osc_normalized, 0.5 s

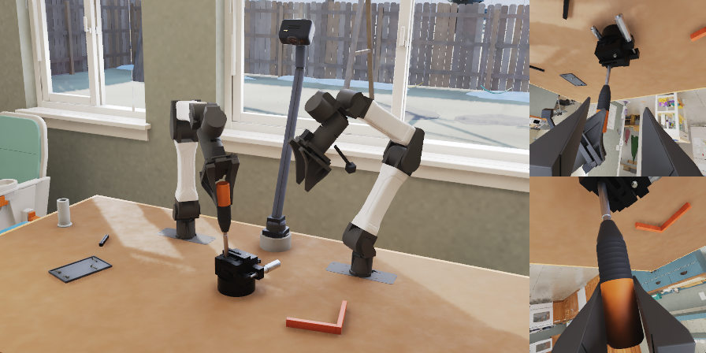R 334 -6 251, 43 54 -72, -73 68 8, 36. L 205 167 291, 43 -50 -76, 75 66 -1, 64. Camera 1555 667 728, -87 -40 -28, -42 91 2

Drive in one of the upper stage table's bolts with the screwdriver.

[0.000, 0.000, 0.000, 0.000, 0.000, 0.000, 0.30, 0.000, 0.000, 0.000, 0.000, 0.000, 0.000, -0.70]
